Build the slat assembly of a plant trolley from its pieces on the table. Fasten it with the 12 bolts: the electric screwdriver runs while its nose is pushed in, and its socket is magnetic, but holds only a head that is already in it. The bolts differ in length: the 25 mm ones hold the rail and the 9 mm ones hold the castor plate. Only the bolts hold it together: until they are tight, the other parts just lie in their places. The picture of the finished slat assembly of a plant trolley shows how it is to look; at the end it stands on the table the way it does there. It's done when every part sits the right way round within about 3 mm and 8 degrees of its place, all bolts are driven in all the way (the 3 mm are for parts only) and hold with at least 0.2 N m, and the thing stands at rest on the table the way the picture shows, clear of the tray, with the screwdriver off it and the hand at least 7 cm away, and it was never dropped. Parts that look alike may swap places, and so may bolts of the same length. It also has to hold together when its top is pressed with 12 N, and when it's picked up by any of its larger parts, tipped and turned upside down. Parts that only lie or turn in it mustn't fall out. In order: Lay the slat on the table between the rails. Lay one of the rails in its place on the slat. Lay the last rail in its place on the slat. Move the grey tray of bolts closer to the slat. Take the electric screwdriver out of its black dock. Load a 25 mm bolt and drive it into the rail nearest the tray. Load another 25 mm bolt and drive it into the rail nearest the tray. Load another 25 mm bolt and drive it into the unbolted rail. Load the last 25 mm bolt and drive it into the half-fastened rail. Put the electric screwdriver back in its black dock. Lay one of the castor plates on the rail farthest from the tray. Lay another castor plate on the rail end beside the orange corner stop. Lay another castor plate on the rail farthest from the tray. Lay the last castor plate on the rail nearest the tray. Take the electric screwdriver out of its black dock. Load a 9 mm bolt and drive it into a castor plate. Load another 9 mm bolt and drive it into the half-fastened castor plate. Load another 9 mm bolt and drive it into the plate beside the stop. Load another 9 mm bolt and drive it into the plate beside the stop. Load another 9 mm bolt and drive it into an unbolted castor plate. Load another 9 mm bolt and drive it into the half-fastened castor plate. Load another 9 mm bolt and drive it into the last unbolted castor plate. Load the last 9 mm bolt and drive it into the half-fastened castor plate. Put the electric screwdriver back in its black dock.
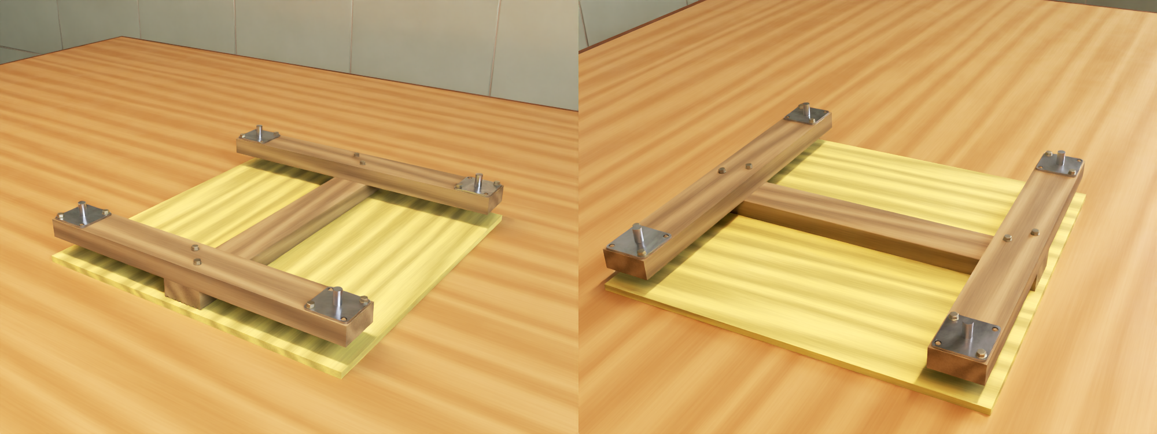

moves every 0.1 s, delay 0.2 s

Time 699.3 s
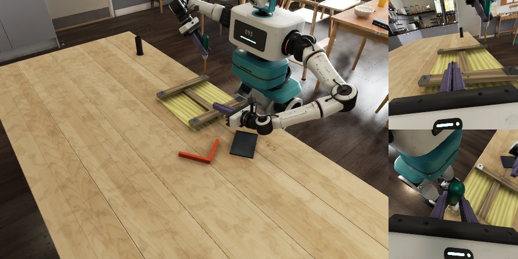C541 R518669596556578471455499411032e487632688 L523690511435518574575500566002e637653469

R500504501
hold
hold
hold
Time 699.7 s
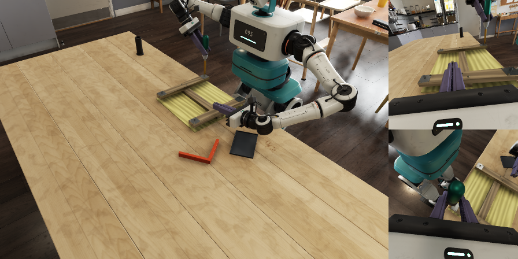C541 R518669596556578471455499411032e487632688 L523690511435518574575500566002e637653469

R500504501
hold
R499505500
hold
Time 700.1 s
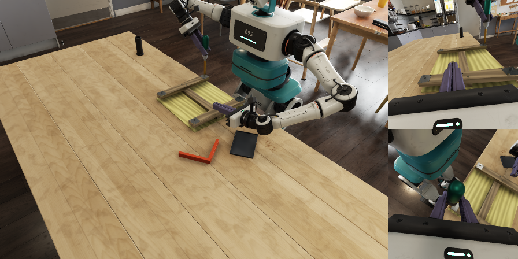C541 R518669596556577471455499411032e487632688 L523690511435518574575500566002e637653469

R500505501
hold
hold
R500505501
